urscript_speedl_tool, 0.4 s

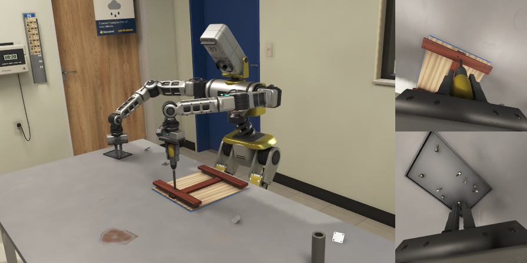R -474 753 2137, 0 100 0, 97 0 23, 10. L -134 589 1611, -1 100 0, -74 0 67, 34. Base. Camera 1529, -1 29 96, 100 5 0

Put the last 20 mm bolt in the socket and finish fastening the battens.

speedl(in_tool([0.000, 0.000, -0.001, 0.00, 0.00, 0.00]), a=5) # right
rq_move(239) # right
speedl(in_tool([-0.002, -0.001, 0.002, 0.00, 0.00, 0.00]), a=5) # left
rq_move(198) # left
set_base([0.000, 0.000, 0.000])
